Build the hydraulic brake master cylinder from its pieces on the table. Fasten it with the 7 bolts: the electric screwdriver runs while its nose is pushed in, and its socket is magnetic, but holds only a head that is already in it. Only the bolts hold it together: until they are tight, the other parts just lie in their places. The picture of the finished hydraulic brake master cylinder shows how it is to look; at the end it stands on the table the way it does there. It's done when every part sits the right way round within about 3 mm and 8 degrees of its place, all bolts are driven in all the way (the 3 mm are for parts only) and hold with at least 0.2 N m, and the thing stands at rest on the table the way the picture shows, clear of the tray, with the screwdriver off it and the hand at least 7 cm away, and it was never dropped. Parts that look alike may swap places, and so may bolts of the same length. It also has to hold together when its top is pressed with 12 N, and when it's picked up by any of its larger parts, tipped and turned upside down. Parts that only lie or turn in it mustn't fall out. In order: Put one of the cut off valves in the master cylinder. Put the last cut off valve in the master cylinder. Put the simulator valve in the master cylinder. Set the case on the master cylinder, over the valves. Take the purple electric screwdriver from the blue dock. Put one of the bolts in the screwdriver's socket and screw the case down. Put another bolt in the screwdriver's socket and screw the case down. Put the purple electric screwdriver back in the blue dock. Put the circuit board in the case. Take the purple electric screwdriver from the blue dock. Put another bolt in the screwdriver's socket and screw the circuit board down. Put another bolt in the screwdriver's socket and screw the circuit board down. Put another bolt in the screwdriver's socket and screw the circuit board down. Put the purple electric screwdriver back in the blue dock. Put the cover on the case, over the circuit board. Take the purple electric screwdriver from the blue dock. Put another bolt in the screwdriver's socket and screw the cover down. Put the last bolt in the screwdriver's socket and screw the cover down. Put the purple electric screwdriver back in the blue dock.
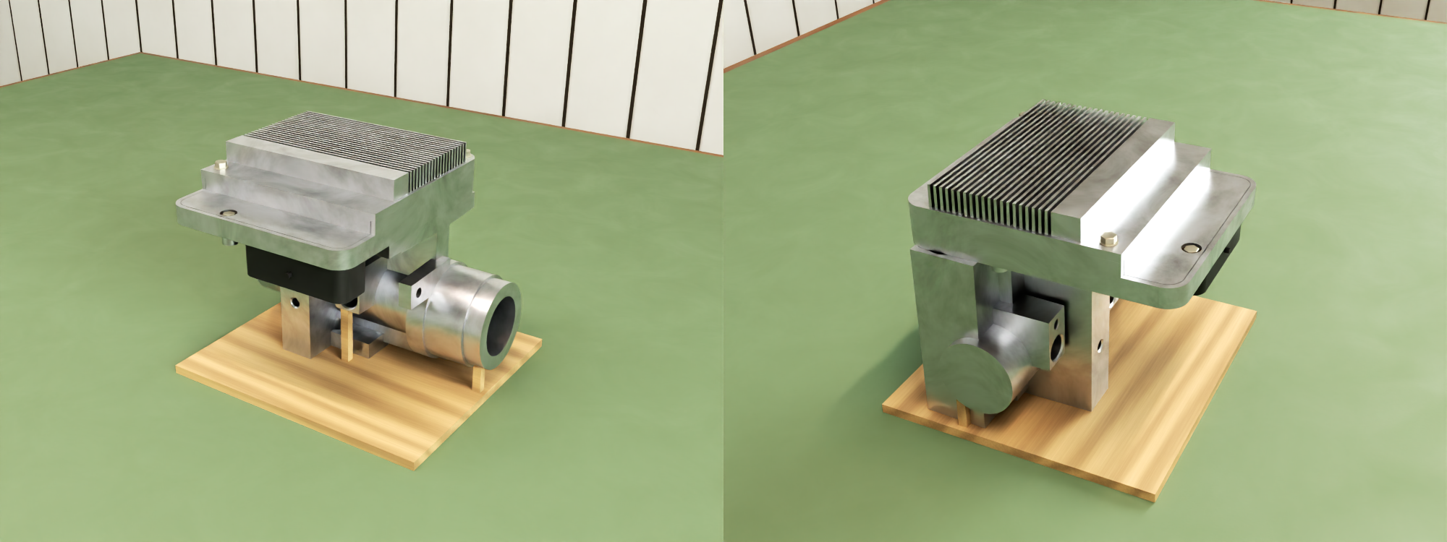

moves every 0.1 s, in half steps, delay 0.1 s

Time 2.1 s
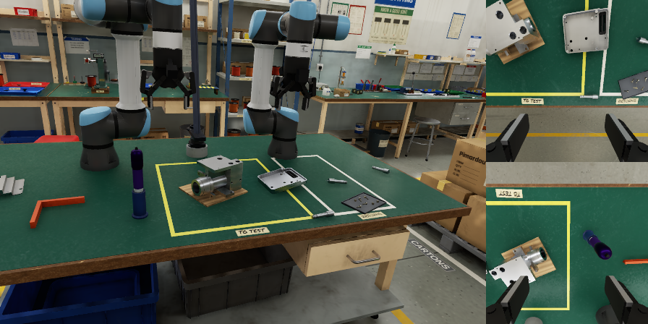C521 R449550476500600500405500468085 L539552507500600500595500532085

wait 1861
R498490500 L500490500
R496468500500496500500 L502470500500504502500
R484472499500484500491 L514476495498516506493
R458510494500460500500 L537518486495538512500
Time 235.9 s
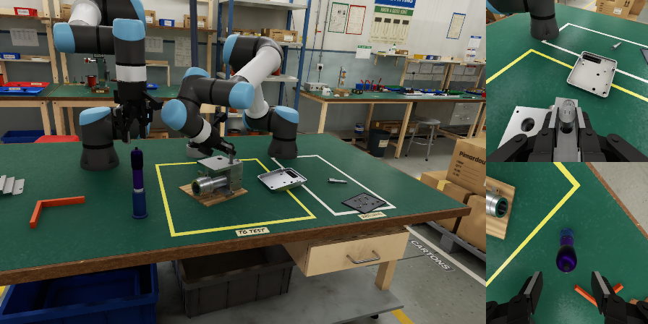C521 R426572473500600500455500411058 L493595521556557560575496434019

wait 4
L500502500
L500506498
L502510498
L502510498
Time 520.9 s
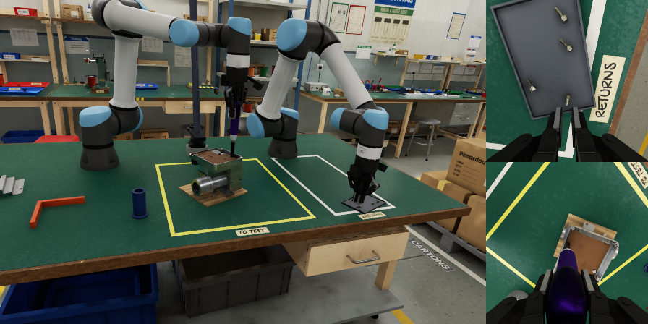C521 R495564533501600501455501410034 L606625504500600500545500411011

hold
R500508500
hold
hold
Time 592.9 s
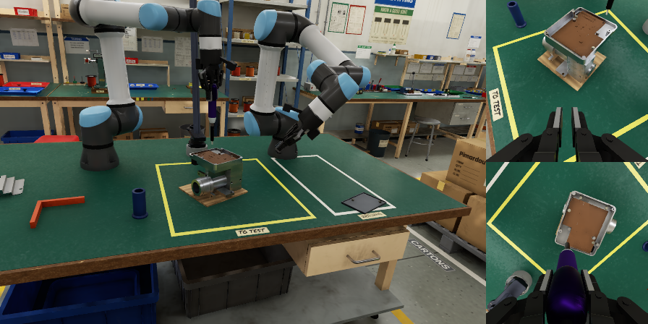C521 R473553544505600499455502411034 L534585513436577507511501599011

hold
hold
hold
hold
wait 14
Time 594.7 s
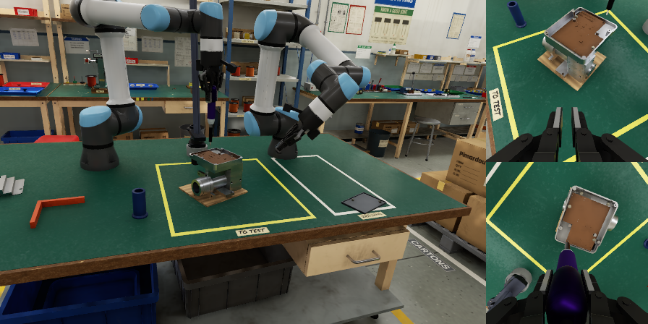C521 R473554545504600500455501411034 L535585513436577507511501599011

hold
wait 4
R500502498
R500512498
R498520500
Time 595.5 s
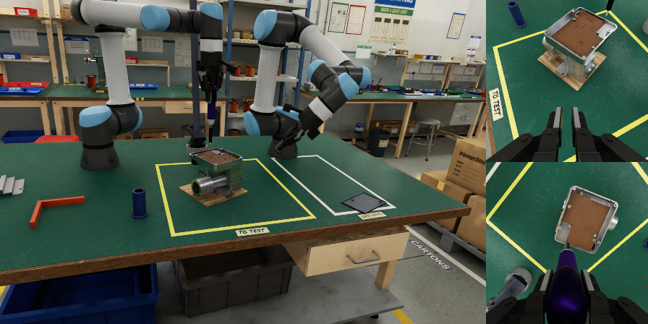C521 R473554545504600500455501411034 L535585513436577507511501599011

R498522500
R498516498
hold
hold
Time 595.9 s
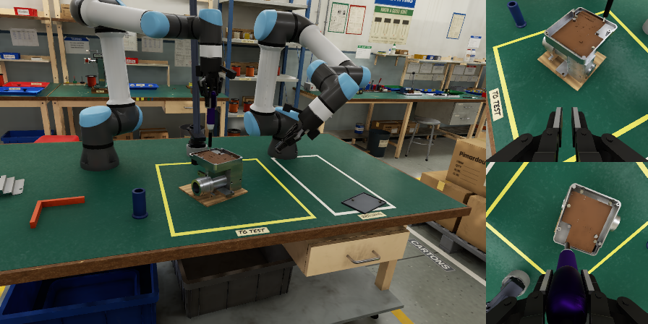C521 R473559544504600500455501411034 L535585513436577507511501599011

R500498502
hold
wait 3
R500500500
R500504500
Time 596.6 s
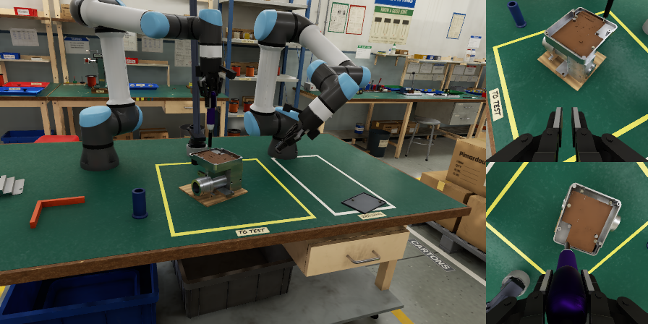C521 R473559545504600500455501411034 L535585513436577507511501599011

R500506500
R502504500
R502502500
hold
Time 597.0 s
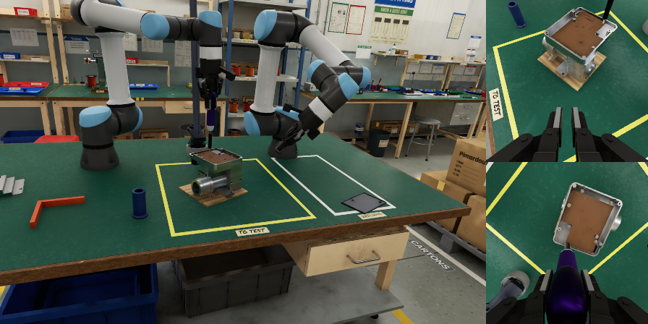C521 R473560545504600500455501411034 L535585513436577507511501599011

hold
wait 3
R500500500
R500506500
R500510500
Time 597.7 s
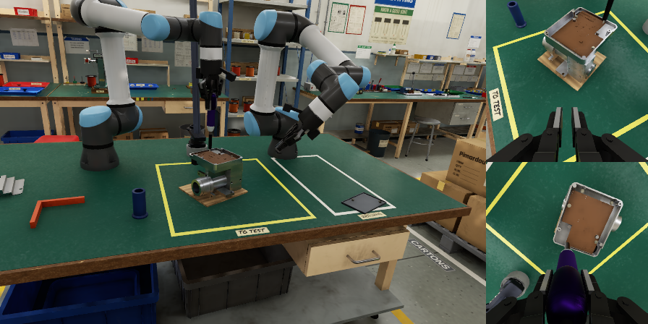C521 R473561545504600500455501411034 L535585513436577507511501599011

R500510500
R500510500
R500510500
R500508500
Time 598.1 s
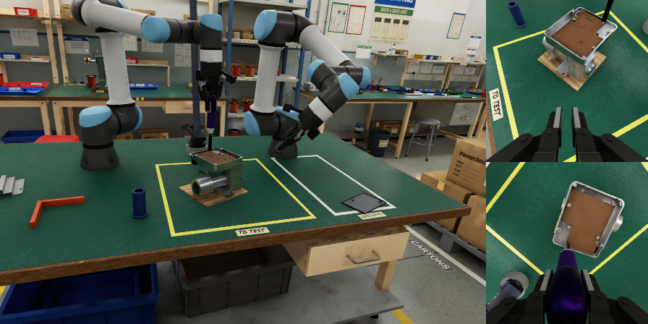C521 R473563545503600500455501411034 L535585513436577507511501599011

hold
R500508500
hold
R500508500
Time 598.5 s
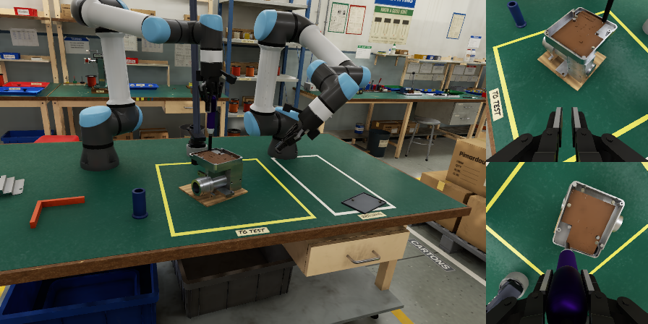C521 R473563545503600500455501411034 L535585513436577507511501599011

R500508500
R500508500
R500510500
hold
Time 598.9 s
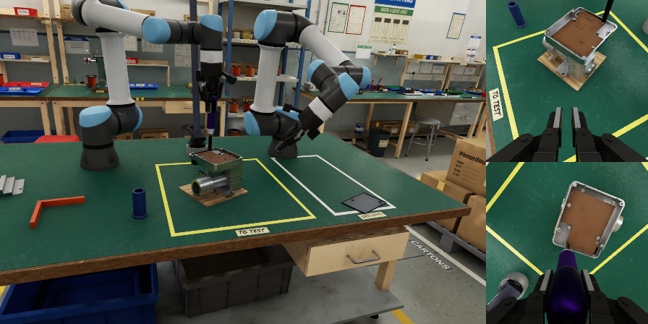C521 R473563544503600500455501411034 L535585513436577507511501599011

hold
R498508500500500500500
hold
hold
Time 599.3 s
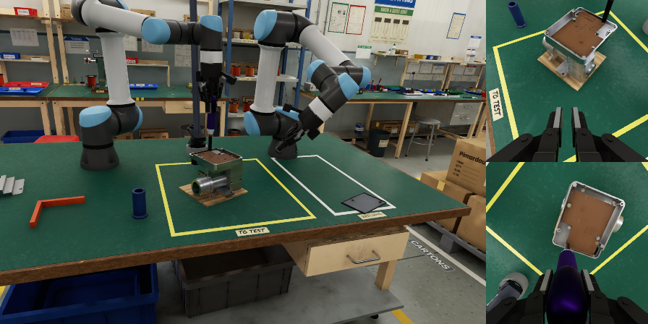C521 R473563544503600500455501411034 L535585513436577507511501599011

R500510502
hold
hold
R498508500
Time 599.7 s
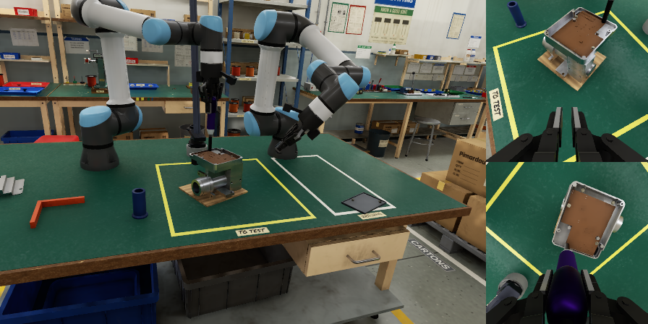C521 R473564545503600499455500411034 L535585513436577507511501599011

hold
R498508500
R500510500
hold
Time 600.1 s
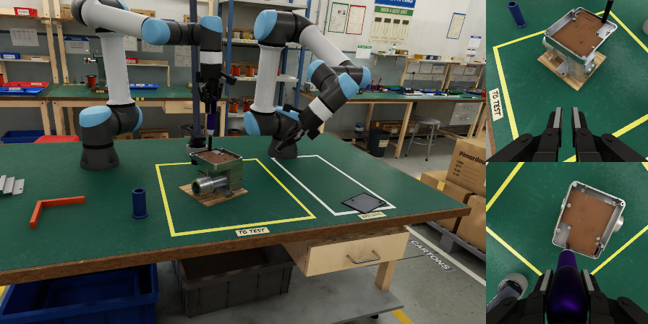C521 R473564545503600499455501411034 L535585513436577507511501599011

hold
hold
R498510500
hold
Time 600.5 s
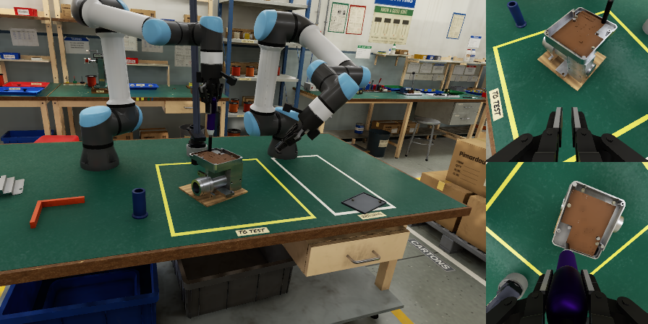C521 R473564545503600499455501411034 L535585513436577507511501599011

hold
hold
hold
hold
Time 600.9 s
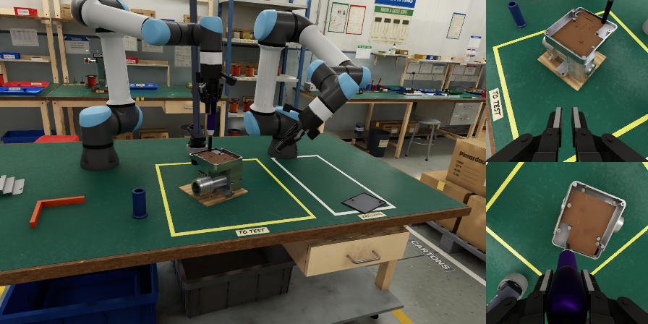C521 R473564544503600499455501411034 L535585513436577507511501599011

hold
hold
hold
hold
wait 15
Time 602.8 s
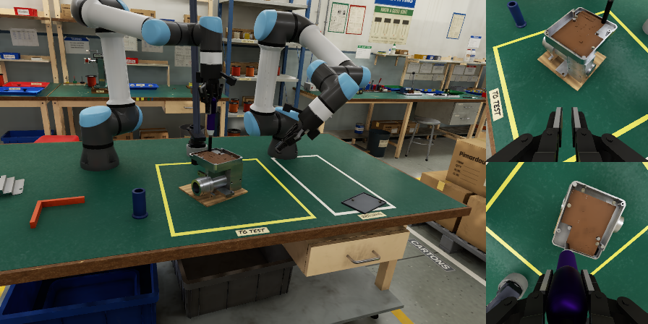C521 R473564544503600499455501411034 L535585513436577507511501599011

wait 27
R500506500
R500486502
R498462500
R485448483
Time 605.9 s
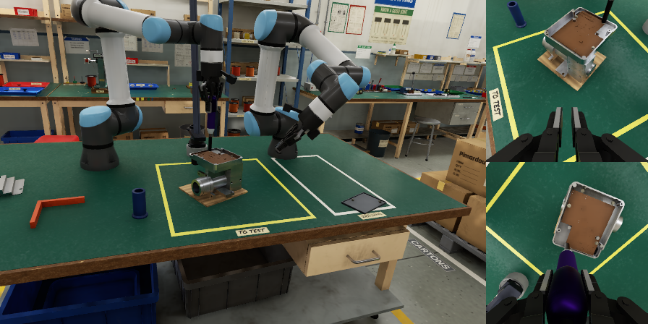C521 R473562545503600499455501411034 L535585513436577507511501599011

R472442461
R459464440
R450486423
R446500419
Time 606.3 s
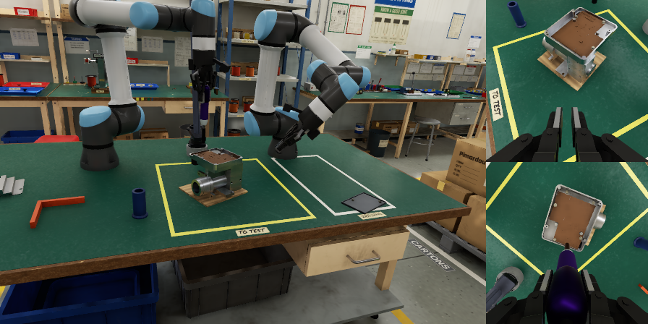C521 R466553534504600500455501411034 L535585513436577507511501599011

R448502419
R448500419
R448502419
R448500419
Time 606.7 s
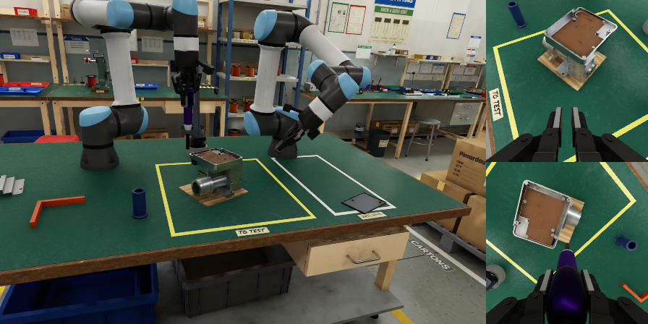C521 R454553516504600500455502411034 L535585513436577507511501599011

R446500419
R444502417
R446504419
R450504419
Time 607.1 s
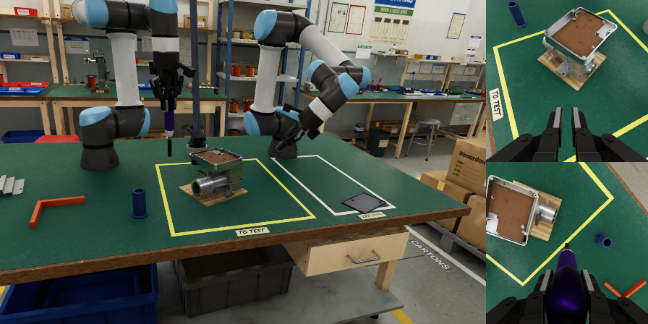C521 R443554499504600500455502411034 L535585513436577507511501599011

R448504417
R446510419
R450518425
R459538440
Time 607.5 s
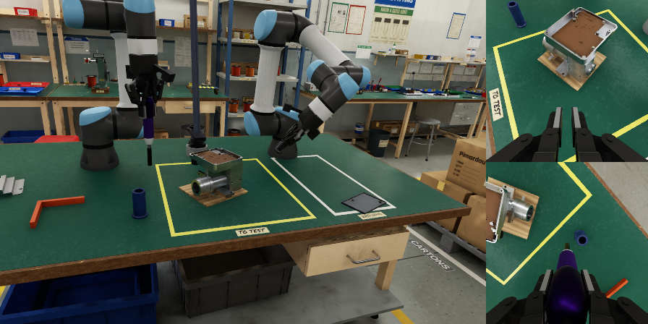C521 R431556481504600500455501411034 L535585513436577507511501599011

R474558459
R487558479
R494546492
R500524498
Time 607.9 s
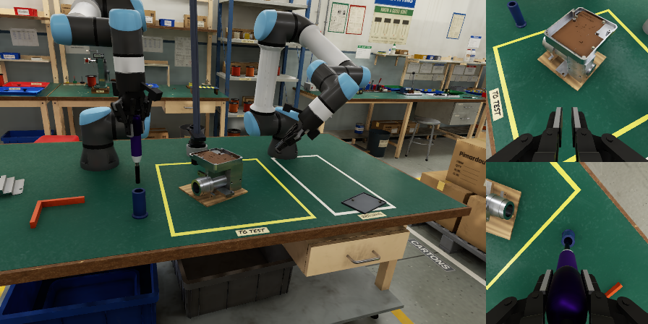C521 R426568473503600500455501411034 L535585512436577507511501599011

R502508500498500500500
hold
hold
hold
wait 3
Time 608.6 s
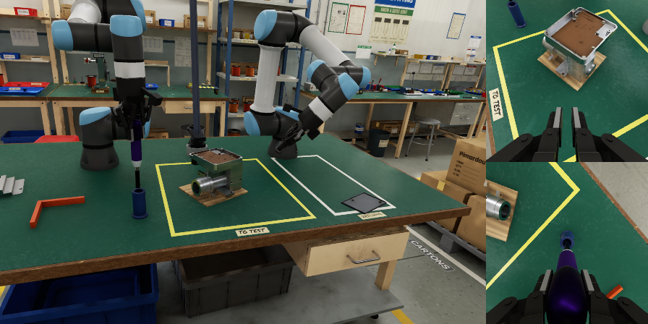C521 R426570473503600499455500411034 L535585513436577507511501599011

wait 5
R500500500
R500516500
R502536500500500498500
R502550500
R502554502
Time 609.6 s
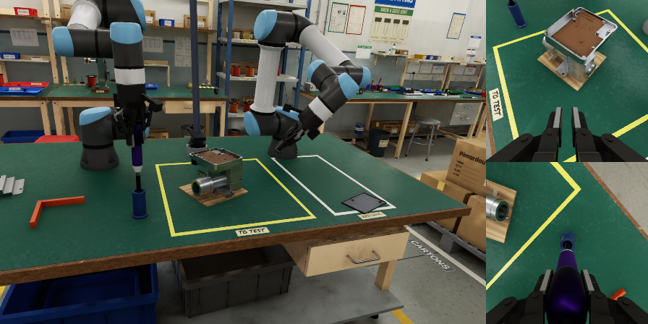C521 R426575473504600499455501411034 L535585513436577507511501599011

R500556502498500500500
R498552500
R498544500
R500532502
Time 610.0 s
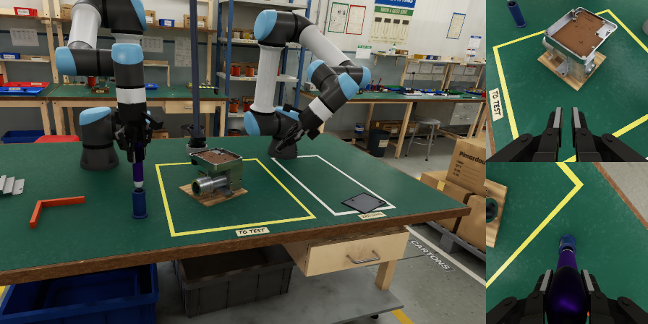C521 R426588473504600499455501411034 L535585513436577507511501599011

R502520502
R500512500
R500506500
hold
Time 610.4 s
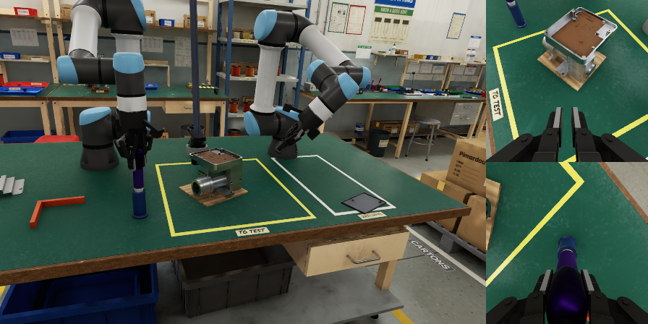C521 R426592473504600498455500411034 L535585513436577507511501599011

hold
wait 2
R502502502502500500522
hold
R500500500
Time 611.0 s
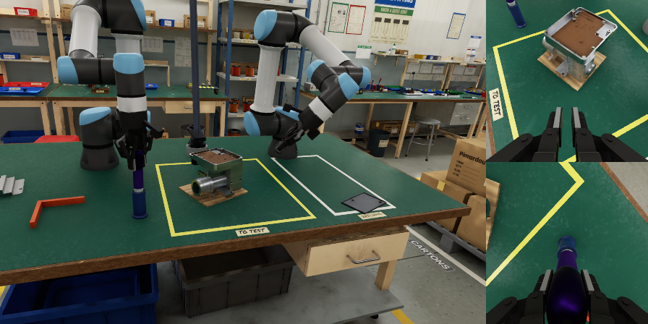C521 R426592473503600498455500411035 L535585513436577507511501599011

R498500498500500498500
R500500500
hold
hold
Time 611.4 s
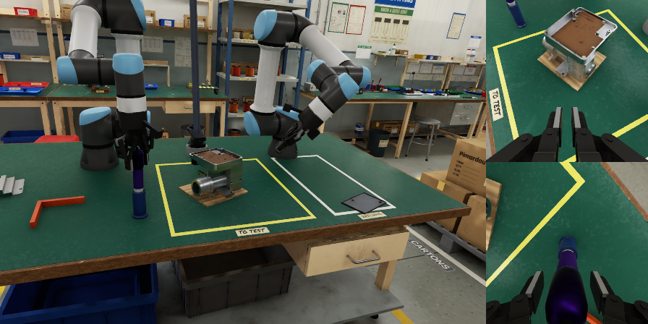C521 R426593473504600498455500411056 L535585513436577507511501599011

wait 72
R500494500
R498472500
R498448500
R500424500
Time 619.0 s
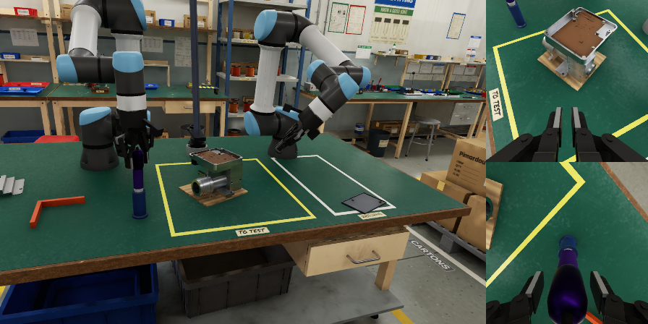C521 R426590473504600498455500411056 L535585513436577507511501599011

R492420502502500500505
R462444508502504500500
R431480515502510502500
R415510516502512502500
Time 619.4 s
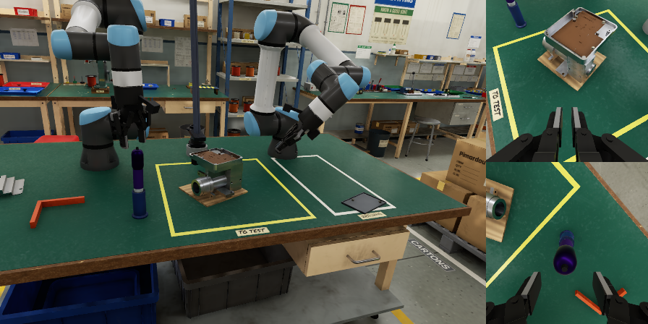C521 R422575474504600498454500411061 L534585512436577507511501599011

R407526517502512500500 L500500500
R407532519502512500500
R409530517502512502504
R409530515500512504500
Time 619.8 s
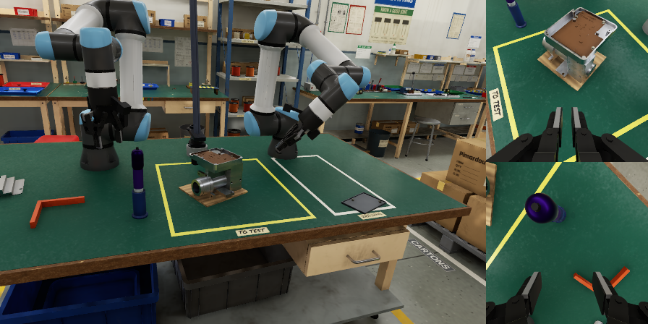C521 R403579478505600499446502416061 L535585513436577507511501599011

R407530513500512504503
R407532515502514502500
R407534517502514502500
R407534517500512502500
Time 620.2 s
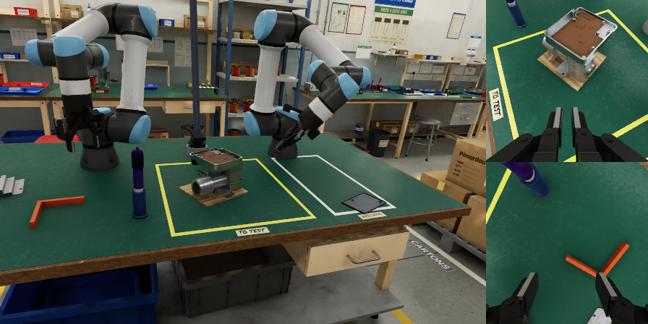C521 R383586481504600499438502421067 L535585513436577507511501599011

R409532517500512504504
R407532517502512504500
R407530517502512502500
R407530517502512502500
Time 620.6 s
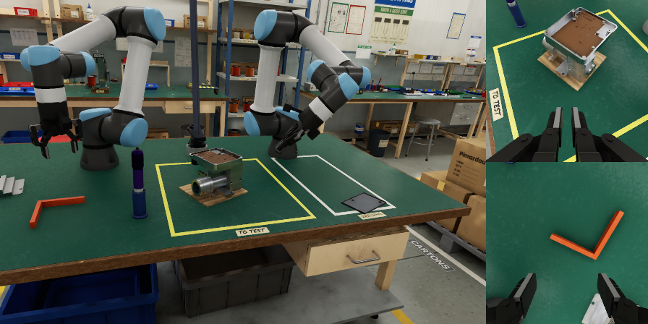C521 R363593485503600499432502427071 L535585513436577507511501599011

R407530519502512504505
R409530517500512504500
R409532517500514502500
R409532515502514502500
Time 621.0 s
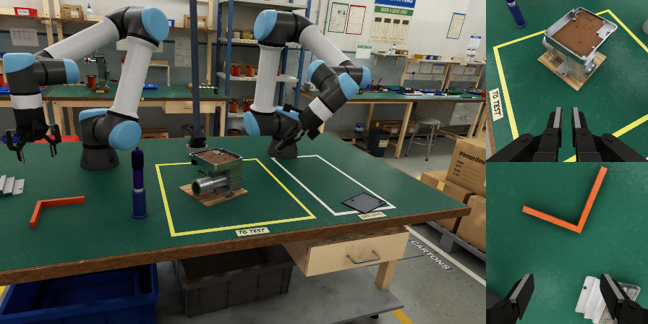C521 R343599489503600500425502434076 L535585513436577507511501599011

R411532516502512504504
R411532516502512504500
R407532515500512504500
R407530515500512502500
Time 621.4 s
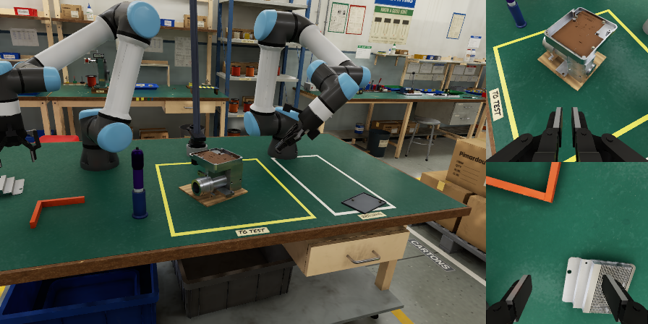C521 R323606492502600501419502442080 L535585513436577507511501599011

R405532517502512502505
R411534516502512504500
R419536514500510504500
R441540509500508502500
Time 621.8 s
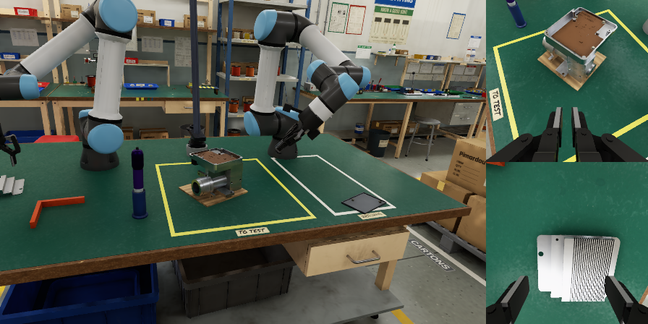C521 R303613496502600501414502449085 L535585513436577507511501599011

R470536504
R488522501
hold
hold
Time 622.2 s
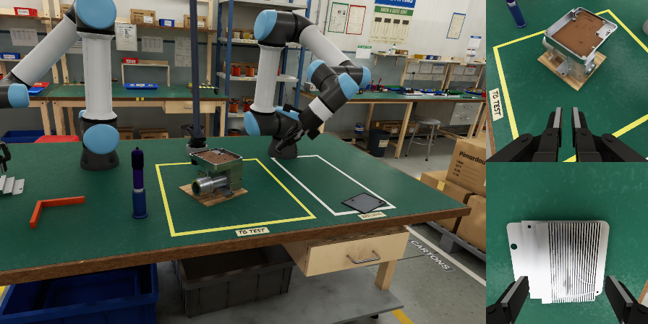C521 R295620497502600501412502452085 L535585512436577507511501599011

R500502498500500502500
hold
L500500500
hold
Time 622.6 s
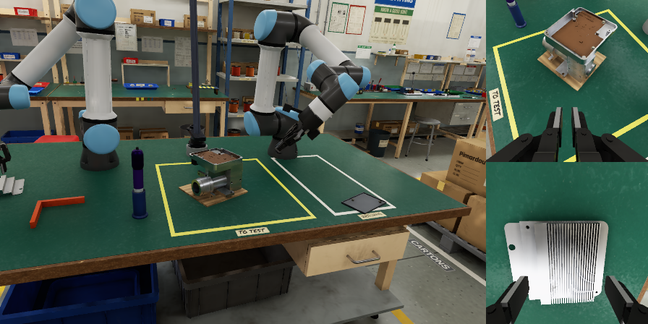C521 R295620497501600501412501452085 L535585513436577507511501599011

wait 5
R502510502
R502526504
R500536504
R500538504498500500500
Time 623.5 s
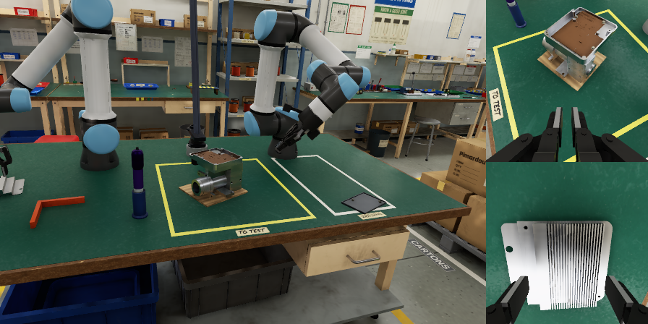C521 R295624498501600501412501452085 L534585512436577507511501599011

R498528502
R494514500
R494502498
hold
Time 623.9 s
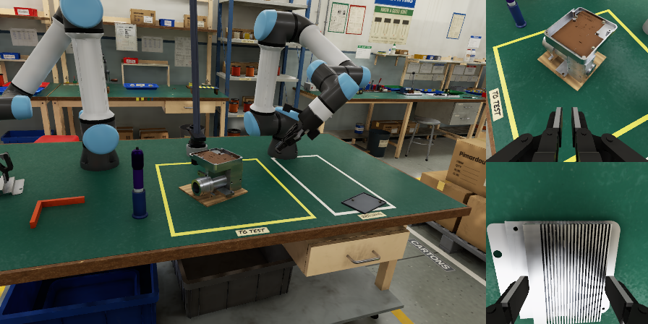C521 R294629498501600500412501452085 L534585512436577507511501599011

hold
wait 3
R500502500502500498500
R498504500
R498504500502500496500
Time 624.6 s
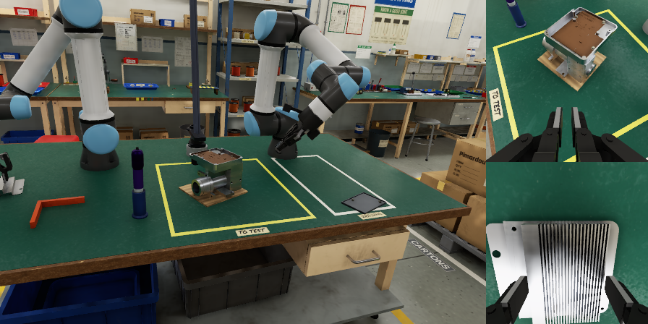C521 R294629498501600501412502452085 L534585512436577507511501599011

R498504500
R498504500500500498500
R498506500500500498500
R498508500502500498500
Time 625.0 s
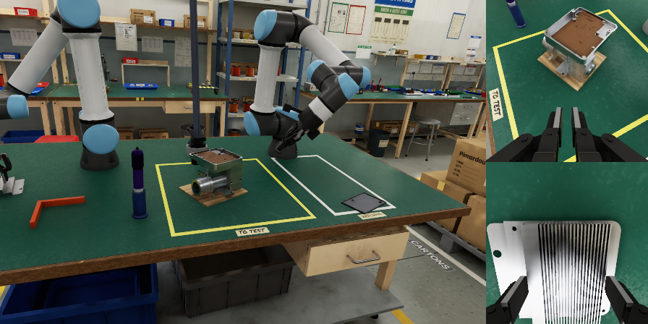C521 R294629498504600502412505452085 L534585512436577507511501599011

R496508498502500498500
R496510498500500498500
R498508500
R500508500500500500500
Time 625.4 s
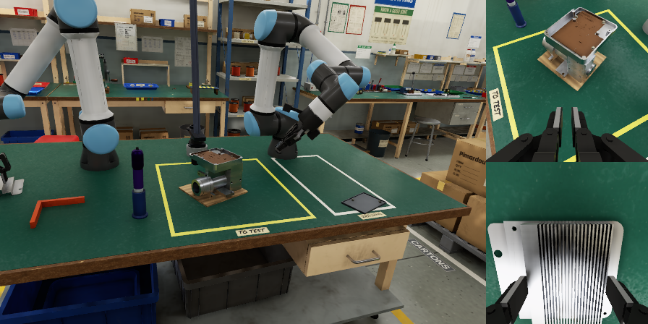C521 R294630498507600504412508452085 L534585512436577507511501599011

R500506500
hold
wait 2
R500504500500500500490
R500504500500500500490
